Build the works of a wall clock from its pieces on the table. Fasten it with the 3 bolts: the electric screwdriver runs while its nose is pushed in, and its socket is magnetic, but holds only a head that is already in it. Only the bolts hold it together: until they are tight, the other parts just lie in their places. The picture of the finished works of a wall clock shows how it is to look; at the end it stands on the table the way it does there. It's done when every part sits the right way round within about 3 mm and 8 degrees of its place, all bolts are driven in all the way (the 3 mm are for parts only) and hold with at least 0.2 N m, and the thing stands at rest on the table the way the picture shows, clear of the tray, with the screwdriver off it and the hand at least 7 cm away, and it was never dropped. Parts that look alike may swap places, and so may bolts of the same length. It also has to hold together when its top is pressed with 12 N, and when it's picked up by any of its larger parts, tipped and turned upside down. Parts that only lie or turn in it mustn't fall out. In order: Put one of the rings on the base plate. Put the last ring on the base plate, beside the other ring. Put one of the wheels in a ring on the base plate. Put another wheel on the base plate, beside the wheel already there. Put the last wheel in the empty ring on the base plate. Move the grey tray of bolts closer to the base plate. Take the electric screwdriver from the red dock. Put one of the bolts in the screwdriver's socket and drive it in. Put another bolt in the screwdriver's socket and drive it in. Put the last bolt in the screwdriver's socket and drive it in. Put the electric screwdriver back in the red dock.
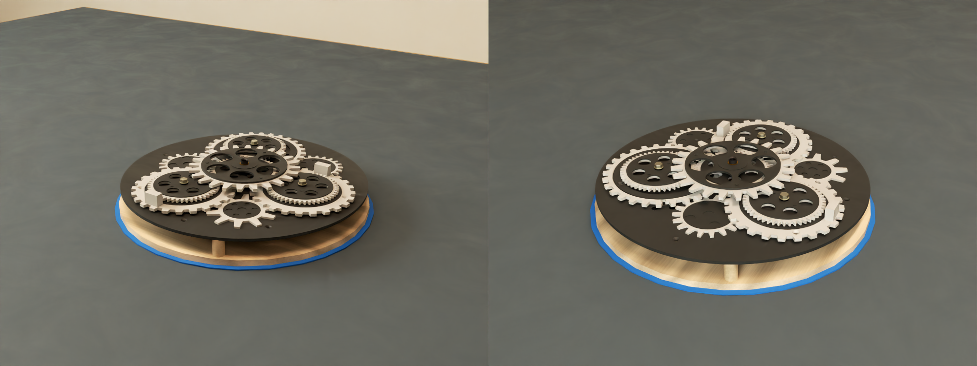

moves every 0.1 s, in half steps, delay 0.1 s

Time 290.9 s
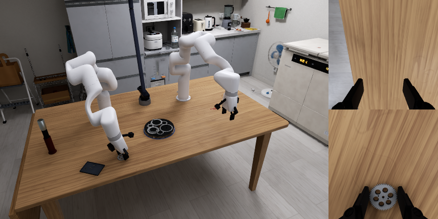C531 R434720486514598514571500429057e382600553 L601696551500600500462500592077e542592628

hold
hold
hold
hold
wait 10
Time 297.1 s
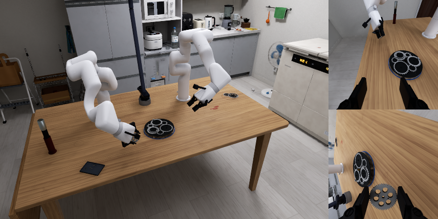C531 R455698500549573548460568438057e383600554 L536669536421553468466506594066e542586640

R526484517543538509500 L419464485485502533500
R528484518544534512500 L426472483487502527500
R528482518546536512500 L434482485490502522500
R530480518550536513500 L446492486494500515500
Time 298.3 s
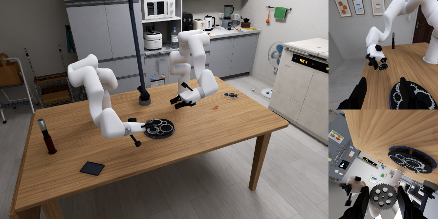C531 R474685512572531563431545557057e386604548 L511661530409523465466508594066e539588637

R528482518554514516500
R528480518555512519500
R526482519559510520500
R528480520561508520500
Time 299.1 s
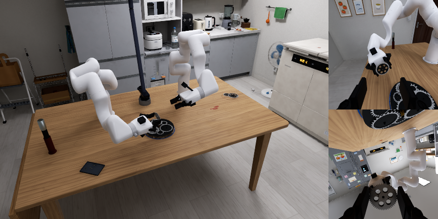C531 R485677519576499564439466572057e388609544 L511661530409523465466508594066e539588637

R526480519563494521500
R530480520561492518500
R528482518559490518500
R526482513559492518500
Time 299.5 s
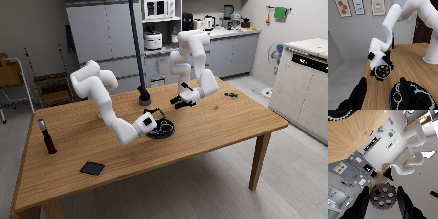C531 R492672524575481563445430545057e390613541 L511661530409523465466508594066e539588637

R527480515558490517500
R525484515548492515500
R520488511540494513500
R513490507531496508500
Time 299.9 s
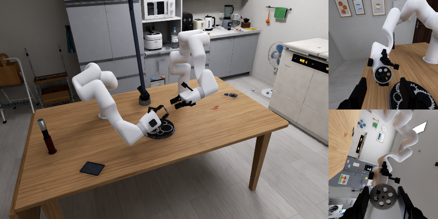C531 R497669527574466558453412509057e391616540 L511661530409523465466508594066e539588637

R508492508523496506500
R505496505514498504500
hold
hold
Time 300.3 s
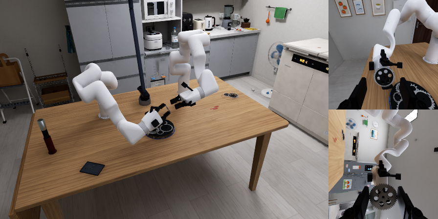C531 R499667528575460553458410492057e392617539 L511661530409523465466508594066e539588637

R500500500
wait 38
L496502499
L483504495
L471506492501500502500
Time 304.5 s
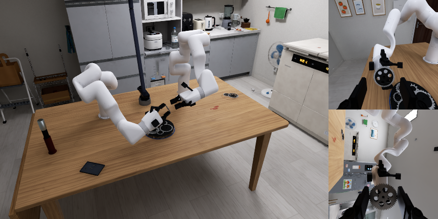C531 R499667528575460553458410492057e392617539 L511661530409523465466508594066e539588637

L467506491
L476508490500498500500
L477506492
L483504495
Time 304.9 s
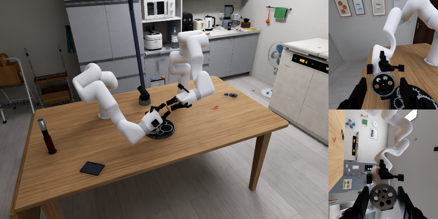C531 R499667528575460553458410492057e392617539 L504662528409522465465508594066e538588635

hold
hold
L500500500
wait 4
L500500500500500500487
hold
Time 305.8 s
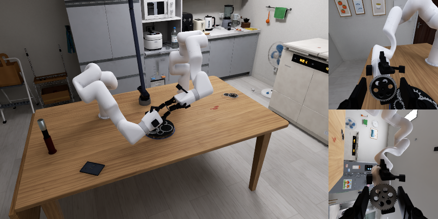C531 R499667528575460553458410492057e392617539 L503663528409523464465508593066e537588635

hold
hold
hold
hold
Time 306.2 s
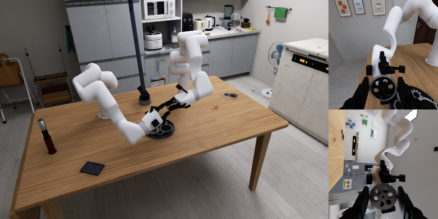C531 R499667528575460553458410492057e392617539 L503663528409523464465508593057e537588635

L500500500500500500494
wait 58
R500500500500500500515
R500500500500500500514
hold
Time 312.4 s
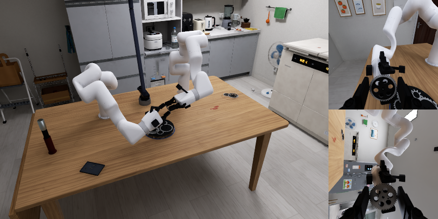C531 R499667528575460553458410492057e392617539 L503663528409523464465508593057e537588635

hold
hold
hold
hold
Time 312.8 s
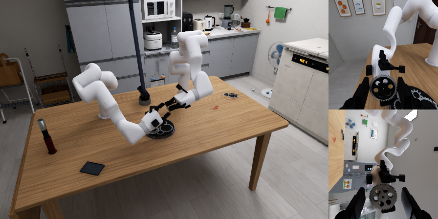C531 R499667528575460553458410492071e392617539 L503663528409523464465508593057e537588635

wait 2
R491506494
R479512484500500500518
R461522469499500502500
R447526459497500503500
R438532455489500510500 L509498504
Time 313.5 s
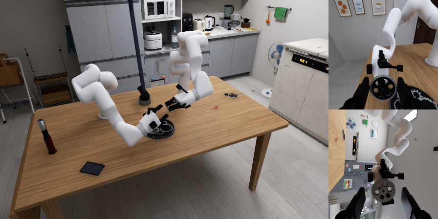C531 R495669525575461553458410492073e390618538 L503663528409523464465508593057e537588635

R439530457481500516500 L522496510
R442526462474498520500 L529500514501500496500
R440530461471498523500 L521508514504500491500
R440530461469498525500 L506520516508500484500
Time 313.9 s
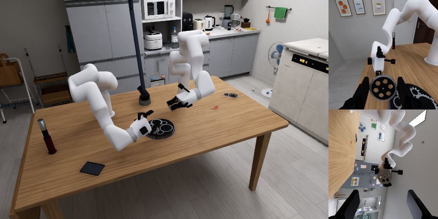C531 R482676516578475557467406503089e386617539 L507662529410524464465508593057e538588636

R441526464469498525500 L498532516510500476500
R441526464471498525500 L487542519512500470500
R439526463471498525500 L485542519513500466500
R441524466471498525500 L485546519514500464500
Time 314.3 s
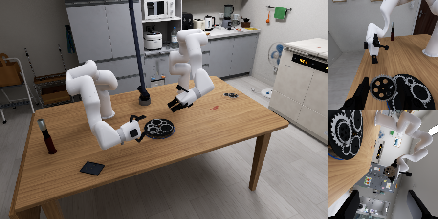C531 R470682508580502560484404524089e384611543 L507669533414539466466507594057e537586640

R439524463469498525500 L487546519514500464500
R440526461471498525500 L484546521514500464500
R440526461471498525500 L487546519514500464500
R438528461470496527500 L485548519515500465500
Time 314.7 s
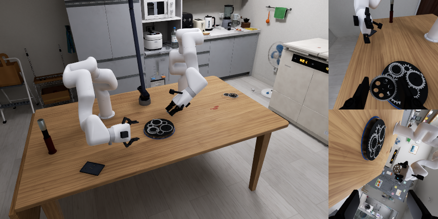C531 R457687501577529557501410544089e383606547 L504678537427562471468506595057e534585644

R438528459470496527500 L485546519514500464500
R438530461472496528500 L485546519514500464500
R436528460473494526500 L487548519514500464500
R436528460472494528500 L487546517514500464500
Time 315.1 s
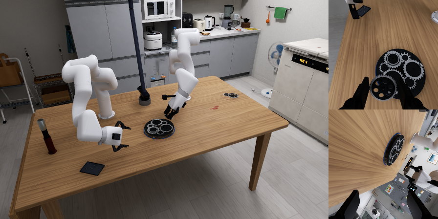C531 R444693492568554550515423562089e384603550 L501688541445581479469504595057e532585644

R440526461472494528500 L487544517513500466500
R440524461472492528500 L489544518513500468500
R435528462474492528500 L489546518512500470500
R439526463474492528500 L492546514509498475500
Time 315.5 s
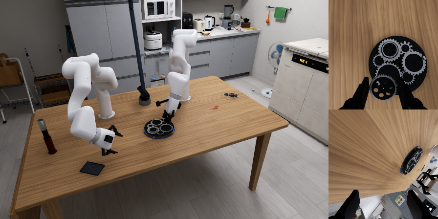C531 R430699484553575540526441577089e385601552 L498697545467593487470502595057e528586641

R439524463474492528500 L493550513507500481500
R437526465474490528500 L497548510505500489500
R439526465473490530500 L497536503
R441524464474492528500 L500518500
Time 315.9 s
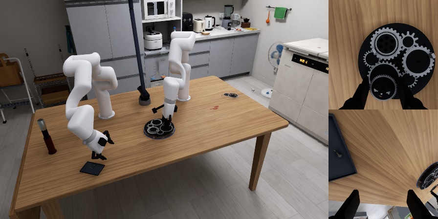C531 R418704477537588529530459586089e387600554 L497706547480598492470501595057e525588636

R442524462474492528500
R441526464476492529500
R448526463476492527500
R454532469479494524500
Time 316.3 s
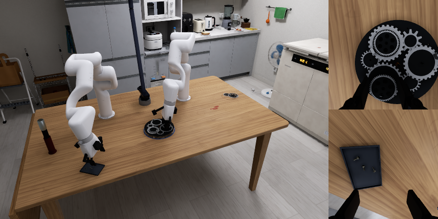C531 R404709468514598512530484594089e389599555 L497710547480598493470501595057e524589634

R462538478483494518500
R480538489489496511500
R489532493e497510487
R498522499
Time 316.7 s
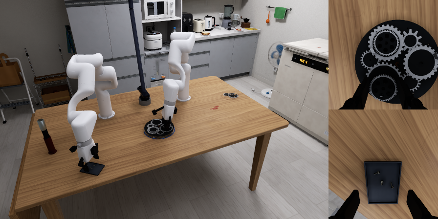C531 R396716462501600500527500596089e391601553 L497710547480598493470501595057e524589635

hold
hold
R500500500
hold
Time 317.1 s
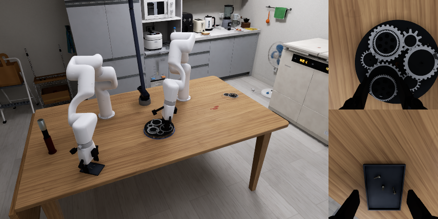C531 R396719462500600500527500596089e390602552 L497710547480598493470501595057e524589635

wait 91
L500502500
L500506500
L498508499502500501500
L498508499
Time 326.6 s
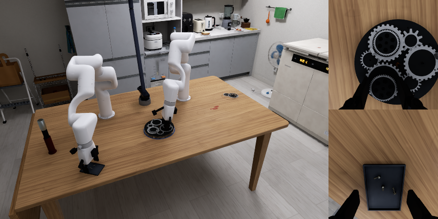C531 R395719462500600500527500596089e390602552 L497711547480598493470501595057e524589634

L498506499
hold
L500502500
hold
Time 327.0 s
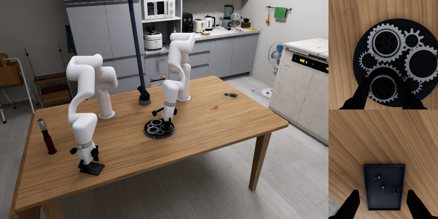C531 R395719462500600500527500596089e390602552 L497712547480598493470500595057e524590633

hold
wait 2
Le514500495
hold
hold
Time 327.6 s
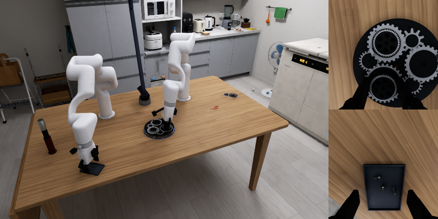C531 R395719462500600500527500596089e390602552 L496712547480598493470500595057e525590633

hold
hold
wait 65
L500502500
L499504502
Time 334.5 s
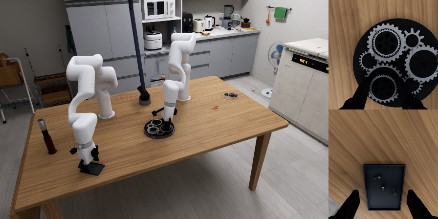C531 R395719462500600500527500596089e390602552 L497712547480598493470500595057e525590633

L499506502
L500506500
L500506500
L500506500
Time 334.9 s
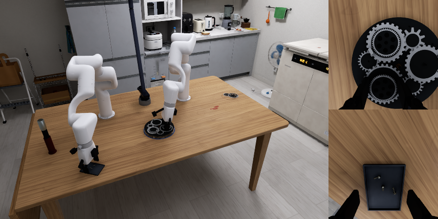C531 R395719462500600500527500596089e390602552 L497713547480598493470500595057e525590632

L500506500
L500508500
hold
L500506500500498500500
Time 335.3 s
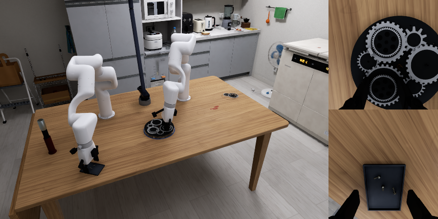C531 R395719462500600500527500596089e390602552 L497714547480598493470500595057e525590631

hold
hold
hold
L499504502
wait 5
Le523502492
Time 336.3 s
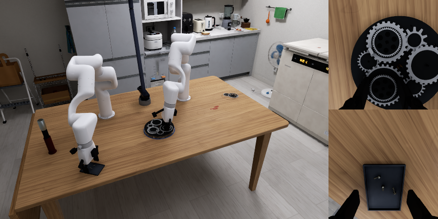C531 R395719462500600500527500596089e390602552 L497714547480598493469500595057e525590631

hold
L500506500500500500514
L499506502500502500508
hold
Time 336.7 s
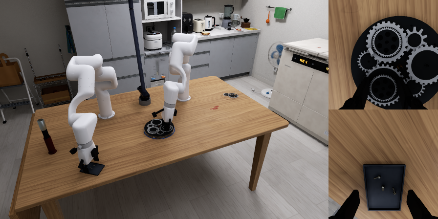C531 R395719462500600500527500596089e390602552 L497714547480598493469500595057e528590631

hold
hold
hold
hold
hold
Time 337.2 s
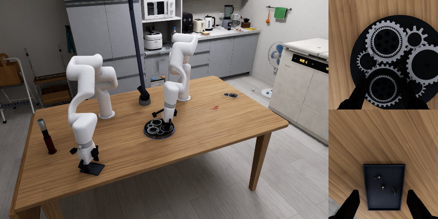C531 R395719462500600500527500596089e390602552 L497714547480598493470500595065e528591630

L500496500
L500484500
L500472500
L499464498
L500468500
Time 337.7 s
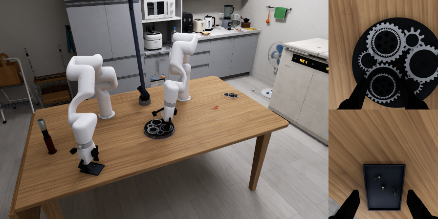C531 R395719462500600500527500596089e390602552 L497711547480598493470501595065e528590632

L499474498
L500484500
hold
hold
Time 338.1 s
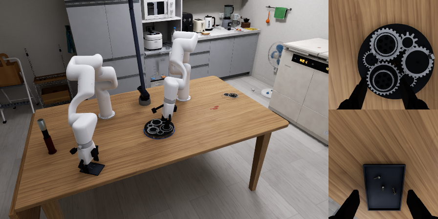C531 R395719462500600500527500596089e390602552 L496706547480598493470501595065e529588636

hold
hold
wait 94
L503500503502498501503
L515500514502492501503
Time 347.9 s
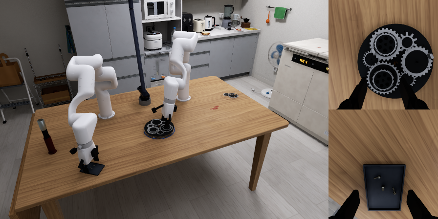C531 R395719462500600500527500596089e390602552 L497706547480598493470500595065e529588636

L530500527504486501503
L546502543506478500503
L559504557508470500496
L571504568510466501500
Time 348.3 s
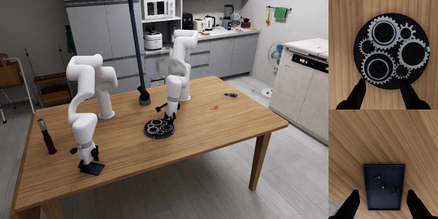C531 R395719462500600500527500596089e390602552 L504706554481598495458497591069e530586640

L576504574510464501500
L577504576510464501500
L577504578512464501500
L577500576512462501500
